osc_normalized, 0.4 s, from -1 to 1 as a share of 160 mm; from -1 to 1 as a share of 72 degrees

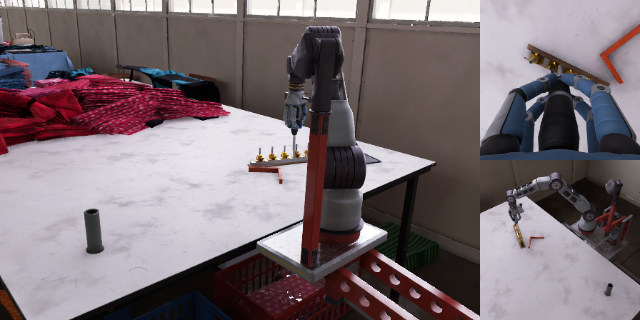R 830 -394 170, 0 -3 -100, -12 99 -2, 5, tips 19 -11 146, 18 10 145, -18 10 145, -18 -12 146. Base. Camera -368 975 635, 71 -63 -33, -66 -75 2

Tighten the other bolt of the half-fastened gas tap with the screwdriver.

[-0.001, -0.028, 0.279, 0.000, 0.000, 0.000, 1.00, 0.000, 0.000, 0.000, 0.000, 0.000, 0.000, 0.000, 0.000, 0.000, 0.000, 0.000, 0.000, 0.000, 0.000, 0.000]
